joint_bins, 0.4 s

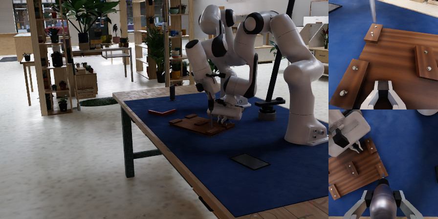R joints 35 27 16 98 9 70 -135, 430 131 217, -36 0 -93, -1 100 0, 34. L joints 66 31 5 132 -65 62 -17, 314 14 30, 65 49 -58, 60 -80 0, 0. Camera 1180 1678 610, -30 -92 -26, -95 32 -3

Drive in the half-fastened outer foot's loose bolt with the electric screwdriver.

127 111 131 148 132 125 129 0 128 128 128 128 128 128 128 1
